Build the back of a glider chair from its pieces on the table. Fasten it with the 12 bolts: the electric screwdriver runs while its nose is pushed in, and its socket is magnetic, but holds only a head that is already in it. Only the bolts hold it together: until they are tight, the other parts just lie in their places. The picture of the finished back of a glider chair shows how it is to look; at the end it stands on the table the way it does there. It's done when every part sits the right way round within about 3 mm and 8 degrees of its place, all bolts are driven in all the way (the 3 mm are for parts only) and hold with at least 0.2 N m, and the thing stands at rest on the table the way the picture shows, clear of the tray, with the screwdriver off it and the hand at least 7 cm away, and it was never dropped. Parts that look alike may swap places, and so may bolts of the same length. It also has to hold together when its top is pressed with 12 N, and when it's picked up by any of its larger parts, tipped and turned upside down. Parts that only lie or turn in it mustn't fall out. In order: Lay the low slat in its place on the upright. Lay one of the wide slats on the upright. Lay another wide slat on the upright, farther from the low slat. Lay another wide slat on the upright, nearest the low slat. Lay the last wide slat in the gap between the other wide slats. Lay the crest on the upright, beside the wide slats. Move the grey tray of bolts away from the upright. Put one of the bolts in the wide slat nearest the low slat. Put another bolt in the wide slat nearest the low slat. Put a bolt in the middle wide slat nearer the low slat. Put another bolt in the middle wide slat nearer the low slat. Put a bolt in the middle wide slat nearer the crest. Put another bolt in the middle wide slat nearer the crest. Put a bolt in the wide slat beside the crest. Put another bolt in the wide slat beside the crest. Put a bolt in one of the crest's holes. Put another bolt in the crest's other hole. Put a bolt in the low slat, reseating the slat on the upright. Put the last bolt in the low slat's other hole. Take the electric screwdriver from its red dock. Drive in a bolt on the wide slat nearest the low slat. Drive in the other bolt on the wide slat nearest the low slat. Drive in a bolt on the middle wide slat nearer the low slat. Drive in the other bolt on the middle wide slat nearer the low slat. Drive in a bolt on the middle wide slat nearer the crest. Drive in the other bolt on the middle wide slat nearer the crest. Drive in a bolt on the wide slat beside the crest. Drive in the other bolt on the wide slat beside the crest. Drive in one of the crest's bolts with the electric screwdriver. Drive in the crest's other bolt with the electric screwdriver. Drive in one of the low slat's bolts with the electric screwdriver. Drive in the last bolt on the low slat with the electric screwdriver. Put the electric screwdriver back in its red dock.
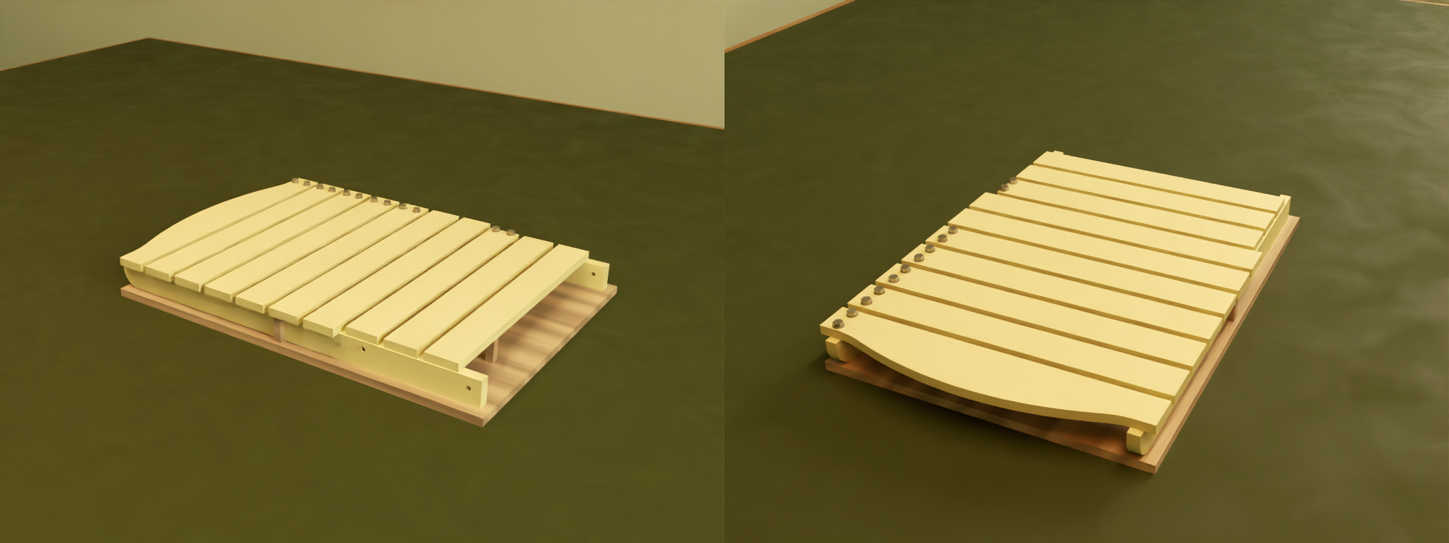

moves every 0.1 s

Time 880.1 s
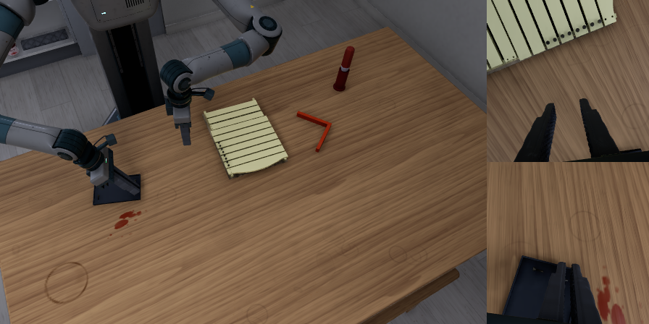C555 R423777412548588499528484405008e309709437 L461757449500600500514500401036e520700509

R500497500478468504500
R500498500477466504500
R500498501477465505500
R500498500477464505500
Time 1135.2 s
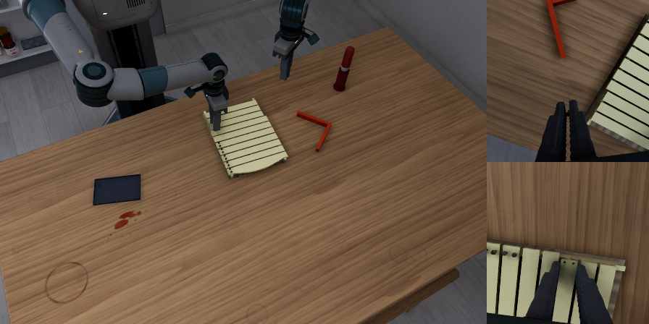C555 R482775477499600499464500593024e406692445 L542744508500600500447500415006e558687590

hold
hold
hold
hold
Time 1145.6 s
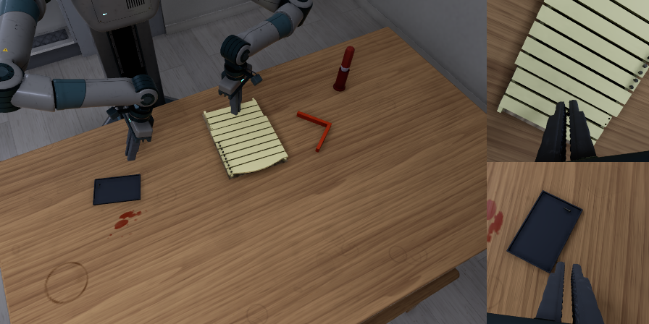C555 R413765434468593482454502589011e359676425 L498763482501600501448501415006e548705551

R445509466497498508500 L474517486
R447511468497498508500 L482515490
R452513472497498507500 L489513495
R459516476497499506500 L495511499
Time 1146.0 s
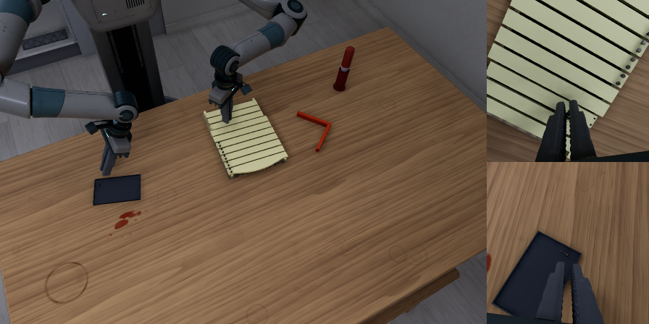C555 R395770422460589478451500587011e346677424 L492768478501600501448501415006e544709545

R469517482498499505500 L499508501
R479517488498499504500 L500505501
R489513493 L500503501
R496510498
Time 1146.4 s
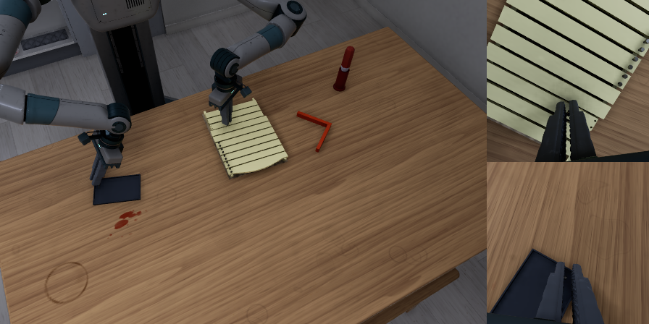C555 R388776418457587476450500587011e341680424 L492771478501600500447501415006e544710545

R499506500
R500503501
hold
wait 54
L498499500
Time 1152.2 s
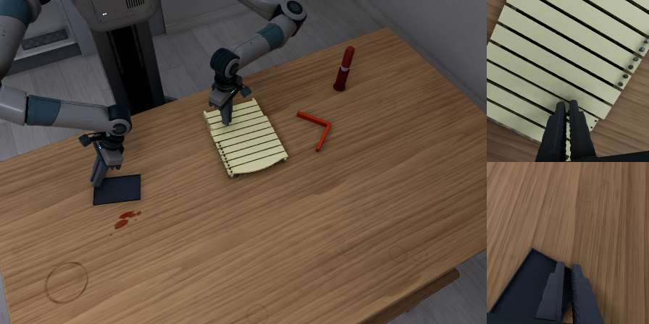C555 R388777418457587475450500587011e342681425 L492771479501600500447501415006e544711546

L496499500
L492499499
L486500498
L480500498
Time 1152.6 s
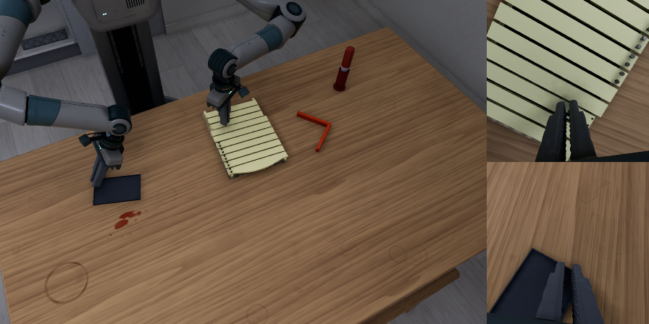C555 R388777418457587475450500587011e342681425 L490771478501600500447501415006e543711544

L477499497
L477499497
L481499498
L486500499
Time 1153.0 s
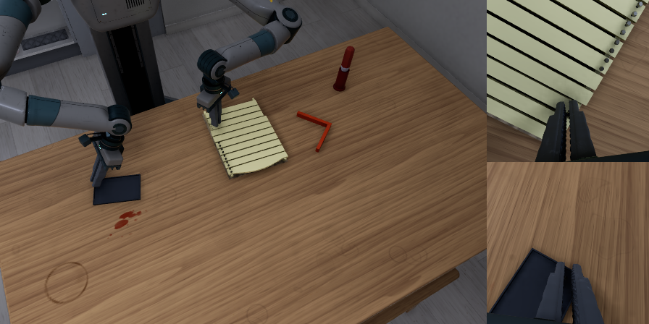C555 R388777418457587475450500587011e342681425 L482771477501600500447501415006e539713539

L492500500
L496501500
hold
hold
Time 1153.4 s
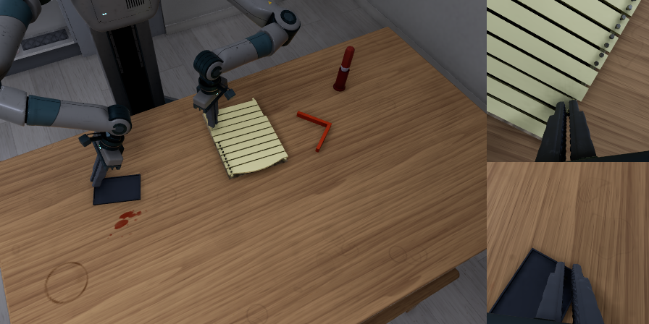C555 R388777418457587475450500587011e342681425 L480771476501600500447501415006e538714537

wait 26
L500499501
L500500501
L501501501
hold
hold
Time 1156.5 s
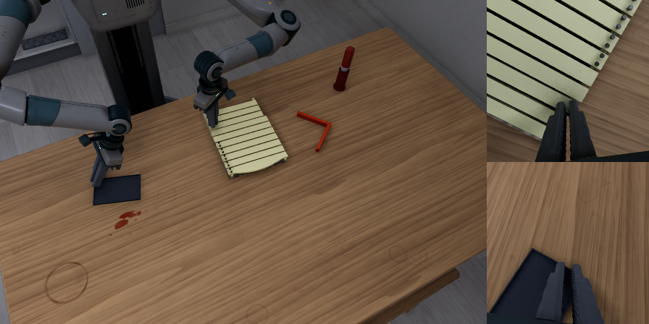C555 R388777418457587475450500587011e342681425 L480772476501600500447501415006e538714538

L499500502
hold
L499500501
L500500500
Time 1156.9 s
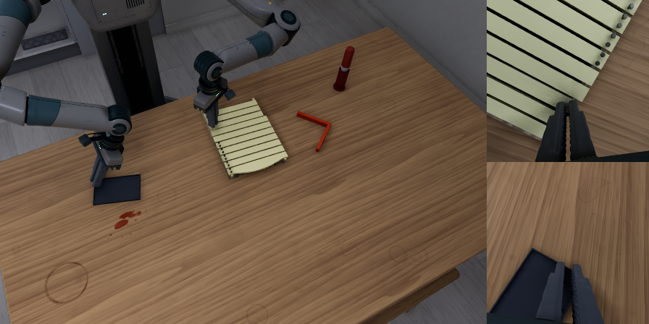C555 R388777418457587475450500587011e342681425 L480772477501600500447501415006e538714538

L500500499
L500500500
hold
hold
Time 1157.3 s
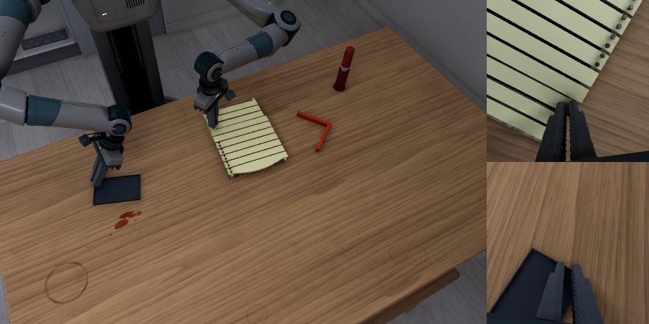C555 R388777418457587475450500587011e342681425 L480772476501600500447501415006e538714538

L500500502
hold
L500500501
L499500500
L499501500
L499501501
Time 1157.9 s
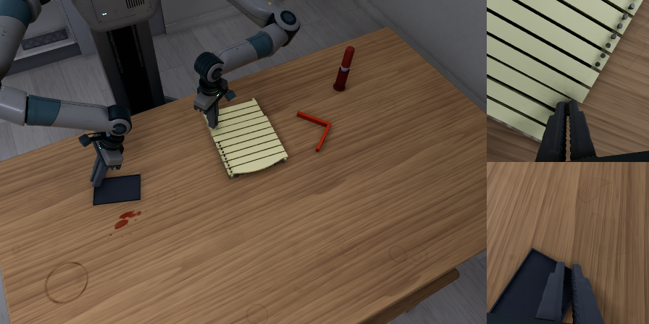C555 R388777418457587475450500587011e342681425 L480773476501600500447501415006e538714538

L499501502
L499501502
hold
L499501501
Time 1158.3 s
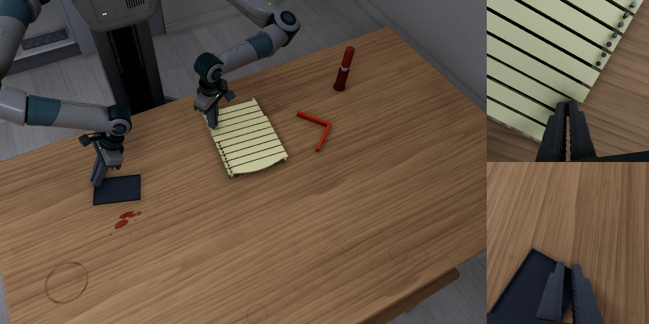C555 R388777418457587475450500587011e342681425 L480774477501600500447501415006e538715538

hold
L499501501
L499501501
hold
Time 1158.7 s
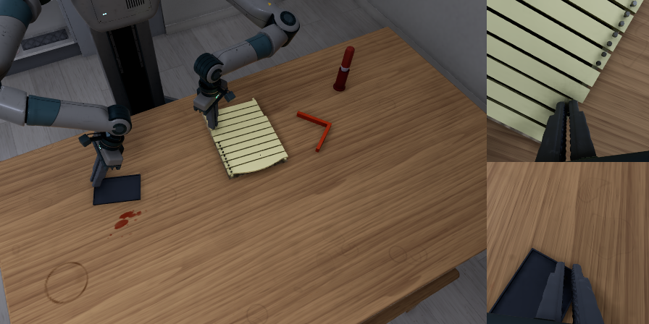C555 R388777418457587475450500587011e342681425 L480774477501600500447501415006e538715538

L500501500
L501501500
hold
L501500501
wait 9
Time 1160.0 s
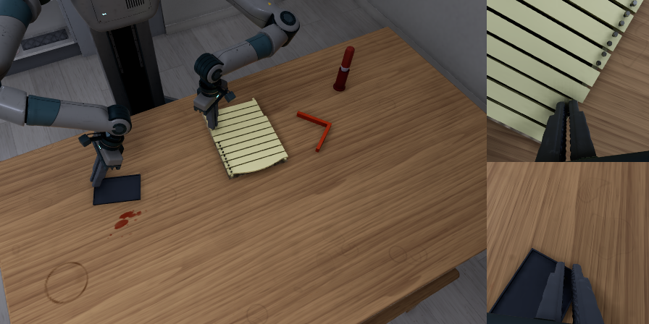C555 R388777418457587475450500587011e342681425 L480774477500600500447500415006e538715538

Le487529504
hold
L500501501
hold
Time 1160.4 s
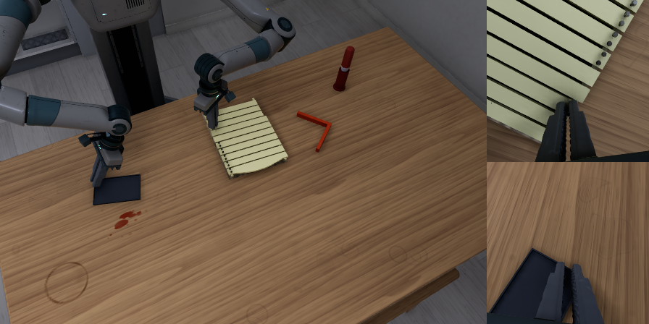C555 R388777418457587475450500587011e342681425 L480774477500600500447500415006e535722540

hold
hold
hold
hold
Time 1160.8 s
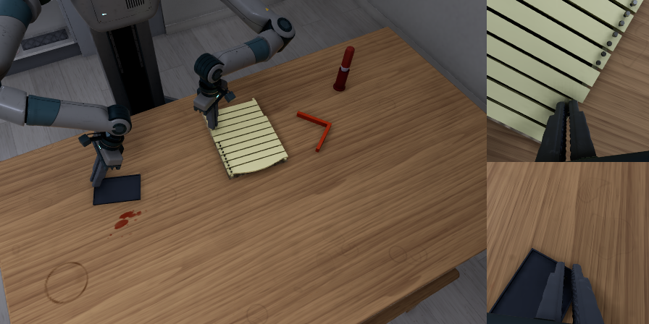C555 R388777418457587475450500587011e342681425 L480774477500600500447500415006e535722539

hold
hold
hold
hold
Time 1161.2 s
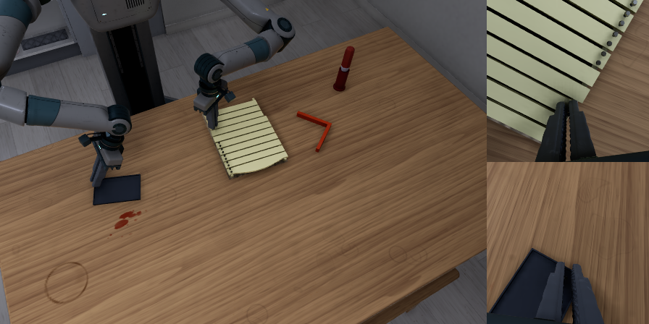C555 R388777418457587475450500587011e342681425 L480774477500600500447500415006e535722539

hold
hold
hold
hold
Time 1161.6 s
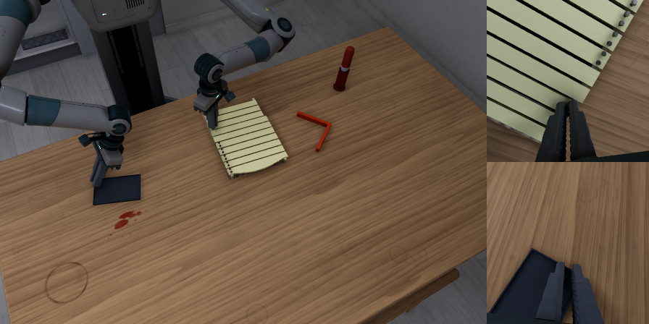C555 R388777418457587475450500587011e342681425 L480774477500600500447501415006e535722539

hold
hold
hold
hold
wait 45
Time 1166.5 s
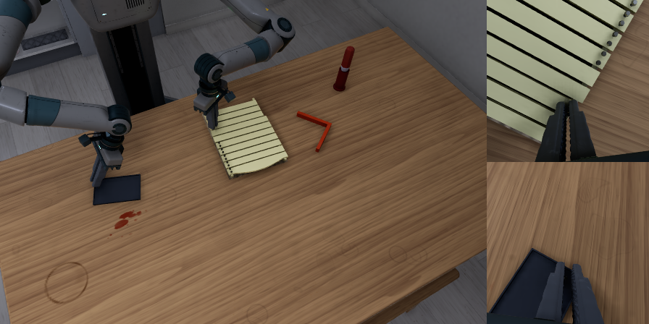C555 R388777418457587475450500587011e342681425 L480774477500600500447501415006e535722539

hold
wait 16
R499500500 L500500501500500500506
R499501500500498500500
R499503500500497500500
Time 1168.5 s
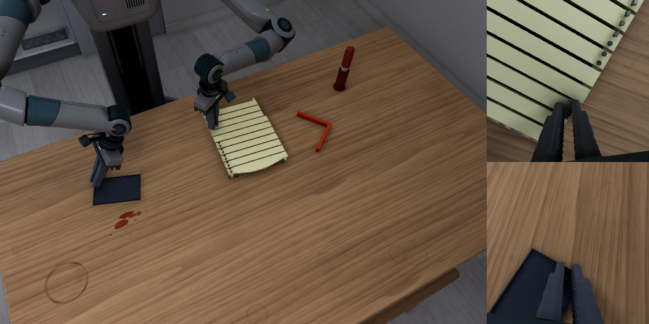C555 R388778418457587475449500586011e342681425 L480774477500600501447501415012e535723540

R499505500500495500500
R499505500500496500500
R499505500 L500497501e502494498
R499503501 L500494501e504489497
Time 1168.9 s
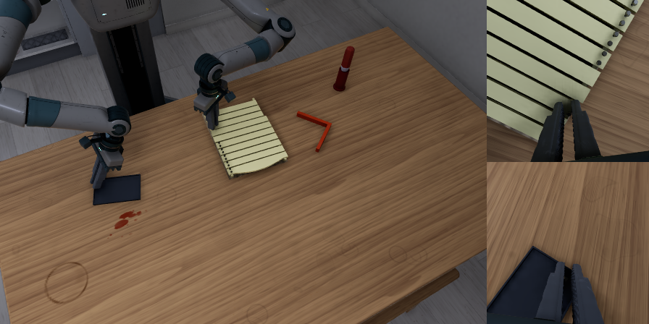C555 R388780417458587473446500584011e341682425 L480774477500600500447501415012e535722539

R499502501 L500491500e505485495
R499501501500500500496 L498488498500499500500e505482492
L495484494500496500500e503478487
R499501501500500500497 L490481488500491500524e499478480
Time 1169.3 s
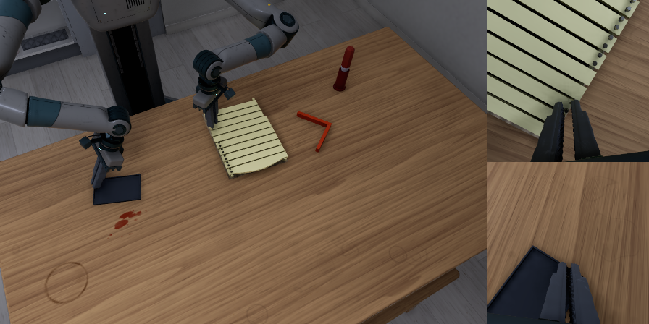C555 R388779418458587473446500584002e341682425 L479770475500600500450500413014e537716537

L486478481500486500500e495474472
L481475474500481500500e488475465
L476472467500476500500e483471459
R499500500500500499497 L472473463500472500500e478471457
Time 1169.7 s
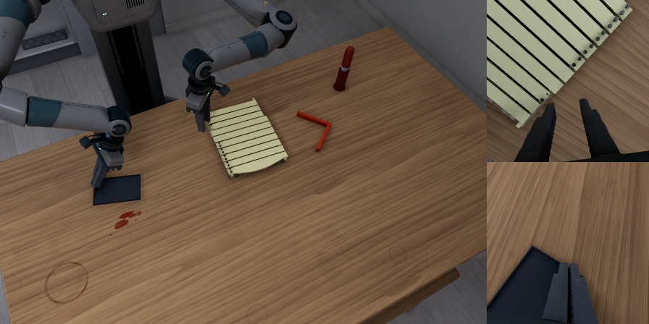C555 R388780418458587473446500584002e341682425 L472761465500600501473501404036e534706526

R499498501 L470476461500471500500
R500496501 L472481463500473500500
R503494502 L476487468499477500500
R506494503 L483493476499482500500
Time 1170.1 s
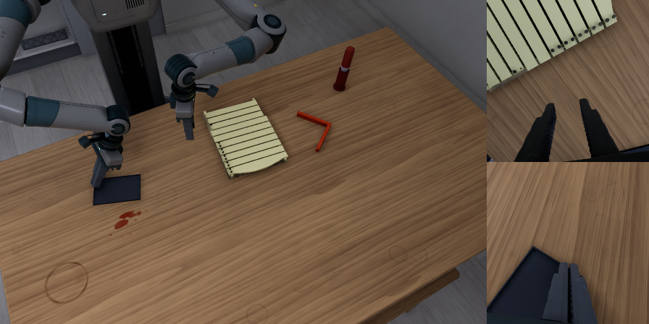C555 R388779418459587473446500584002e341682425 L463755452500600501505501400036e524700512

R508498503 L489499485499488500500
R507502503 L494503492499493500500
R504504502 L497506497
R501503501 L499505500
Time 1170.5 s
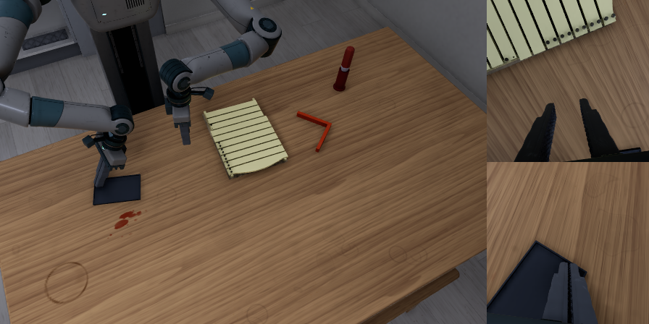C555 R390779418459587473446500584002e343682425 L461756449500600500514500401036e520701508

R500502500
hold
R500502500 L500499501500500500500
hold
hold
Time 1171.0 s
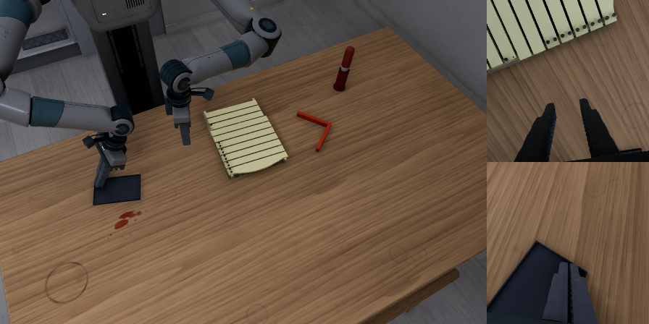C555 R390780418458587473446500584002e343682425 L461757449500600500514500401036e520701509

R499502501500499500514
R499502501500499500508e503499500
hold
hold
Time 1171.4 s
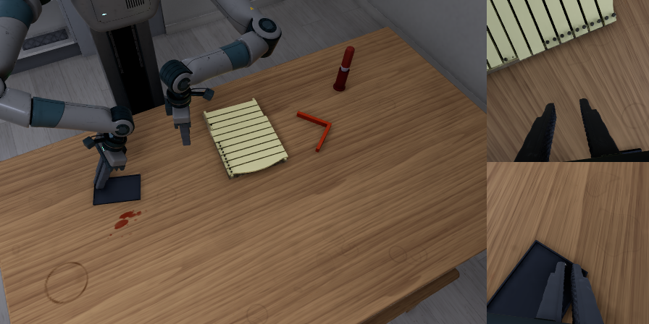C555 R390780418459587473445500584010e344682425 L461757449500600500514500401036e520701509

hold
hold
hold
R500498501
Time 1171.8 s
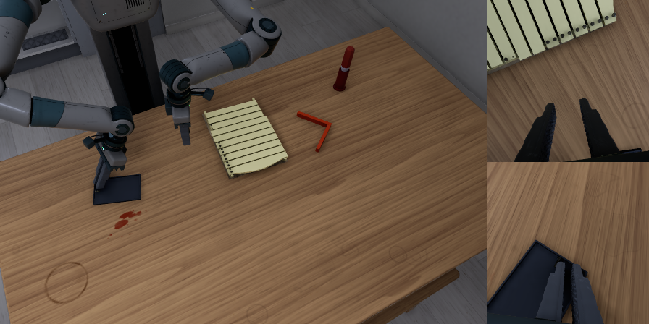C555 R390780418459587473445500584010e344682425 L461757449500600500514500401036e520701509

R500496501
R500494501
R500493501
R499491500499498501500
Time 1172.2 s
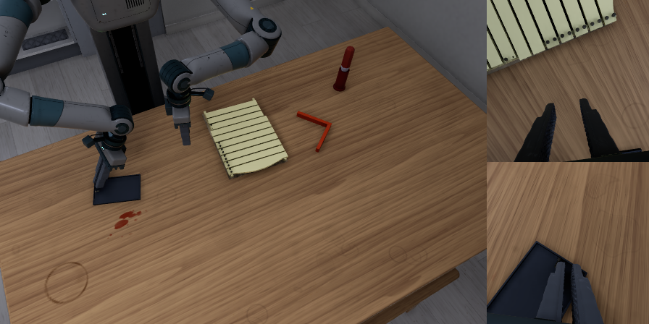C555 R390779418459587473445500584010e343681425 L461757449500600500514500401036e520701509

R499491499498496502500
R499493497498493503500
R499496497497492504500
R499498497497492504500
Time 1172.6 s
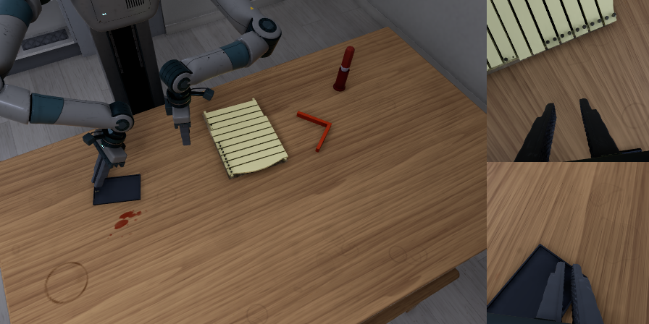C555 R389777417458585468439500580010e344679424 L461757449500600500514500401036e520701509

R499499498497493504500
R499501498498494503500
R499501499
hold
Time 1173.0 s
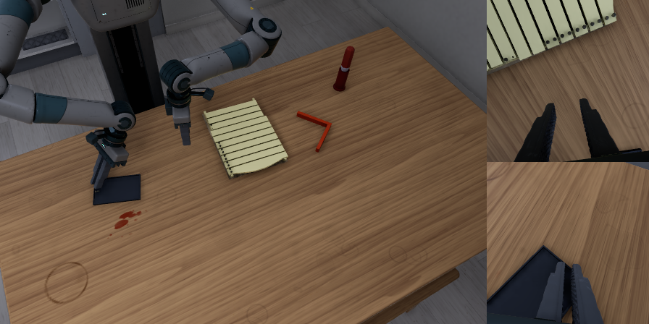C555 R389777416457582463434500575010e346679424 L461757449500600500514500401036e520701509

hold
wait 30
R500499502500502500500
R499500502500505500500
R499501503500511500500
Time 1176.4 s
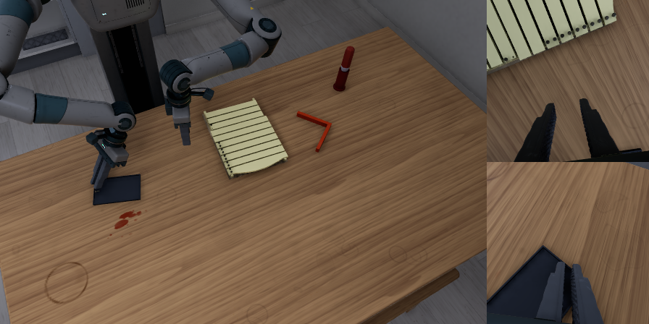C555 R389777416457582464435500576010e346680424 L461757449500600500514500401036e520701509

R498501503499516500500
R498501504499520500500
R498502505500522500500
R498502505500522500500
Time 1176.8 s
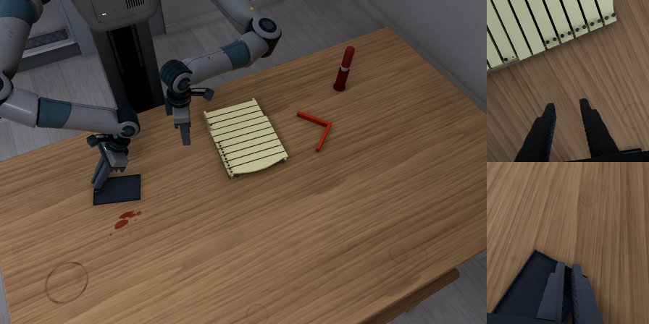C555 R388778417450582474454500589010e348682425 L461757449500600500514500401036e520701509

R498502505500522500500
R499502505500521500500
R499501505500520500500
R499501504500516500500
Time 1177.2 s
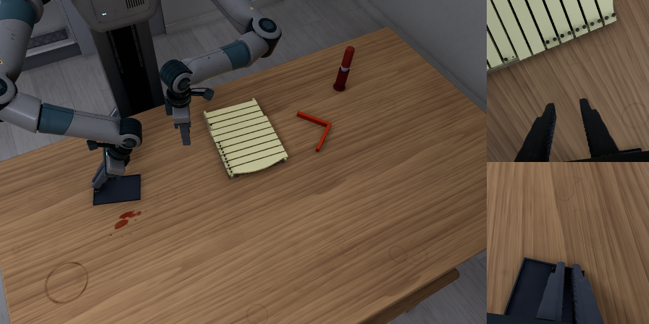C555 R388779418444582488479500598010e349686425 L461757449500600500514500401036e520701509

R499502503500511500500
R500502502
R500502502500502500500
hold
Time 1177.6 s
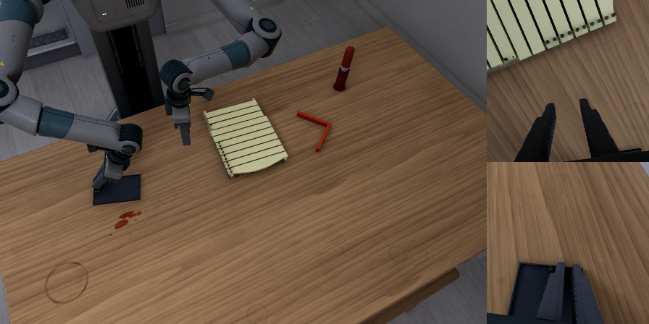C555 R388780419443582494489500599010e350687425 L461757449500600500514500401036e520701509

R500500501499500500496
hold
R500500501500500500497
hold
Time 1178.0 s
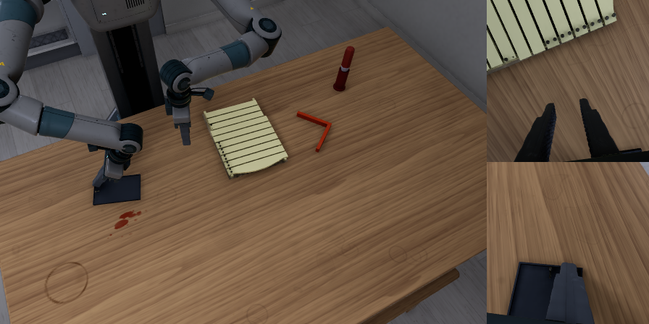C555 R388780419443582494489500599000e350687425 L461757449500600500514500401036e520701509

hold
R500499501
R500497501
R500494502
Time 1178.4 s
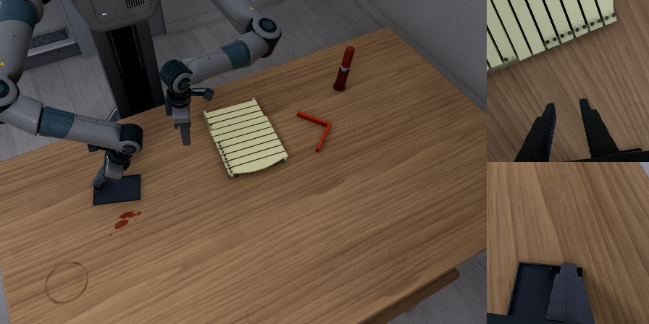C555 R388780419443582494489500599000e350687425 L461757449500600500514500401036e520701509

R501490502500500499500
R506487504500500496500
R512487506501500491500
R522488511502500485500
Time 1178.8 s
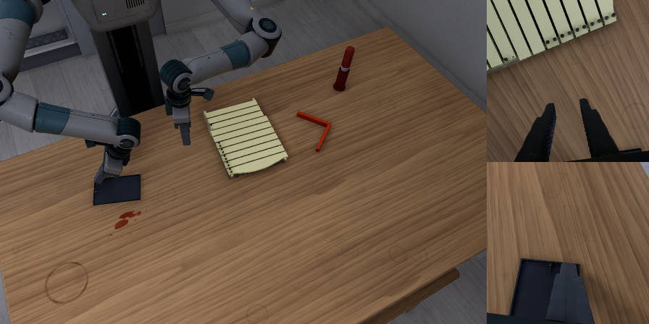C555 R391776420449586494489500599000e348685425 L461757449500600500514500401036e520701509

R532489517503500479500
R543491522504500472500e476496500
R552493526504500467500
R558493527505500463500
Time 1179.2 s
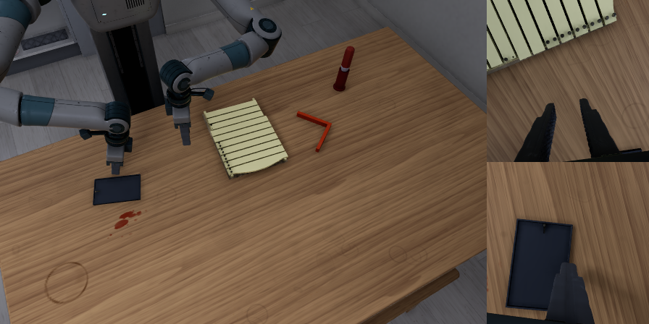C555 R406773428481598498489500599000e339683425 L461757449500600500514500401036e520702509

R561493528505499461500
R561491527505499460500
R561490528505499460500
R560488527505500460500e469529510
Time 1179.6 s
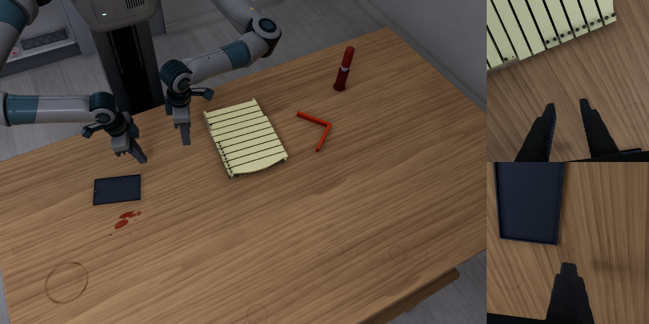C555 R428771437529596504487500599000e327690427 L461757449500600500514500401036e520701509

R558487527505500461500
R555486525504500465500
R551487523504500470500
R545490519503500477500
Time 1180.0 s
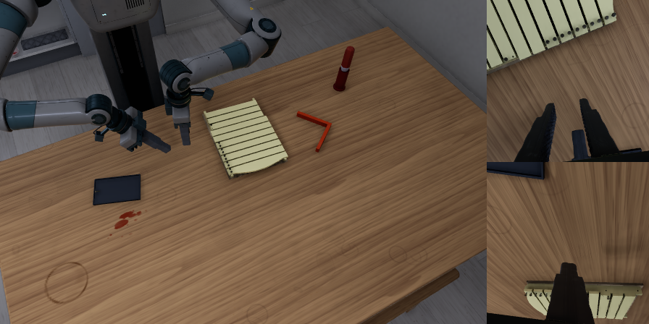C555 R447766445564577509487500599000e321701431 L461757449500600500514500401036e520702509

R538494515502500484500
R529497510501500490500
R519498506e512507501
R510499503
